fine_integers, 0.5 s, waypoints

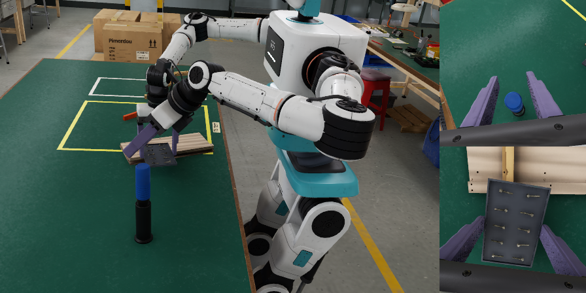R 465 -84 65, 0 1 -100, -98 -22 0, 96. L 504 254 263, 58 -28 -76, -43 -90 0, 48. Base. Camera 421 1133 724, -11 -88 -46, -99 9 7
46485,-8379,6454,-24465,19646,67,9577,50362,25366,26306,27483,-6172,10045,4825,0,0,0

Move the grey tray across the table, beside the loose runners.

44916,-28555,6725,-24469,19660,38,8576,50320,25393,26303,27491,-6170,10054,4825,-1,1,0
